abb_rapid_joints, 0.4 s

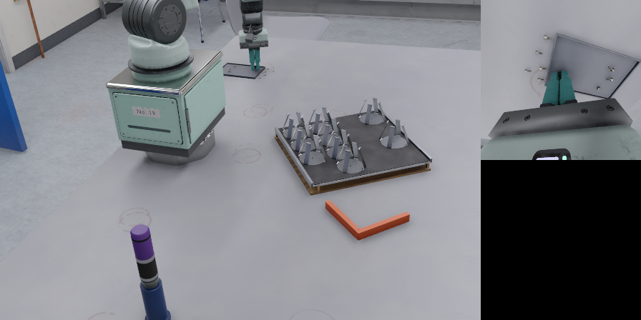R joints -69 73 31 77 -46 44 2, 28 541 19, 0 0 -100, -92 -40 0, 6. Camera 714 -1230 812, -34 78 -52, 93 36 -7
MoveAbsJ [-69.2,72.6,30.9,76.5,-45.7,43.5,2.4], vmax, fine, tool0;
g_MoveTo 6.1;

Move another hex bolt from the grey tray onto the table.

MoveAbsJ [-68.8,71.0,31.4,77.5,-45.2,44.3,2.2], vmax, fine, tool0;
g_MoveTo 0.1;
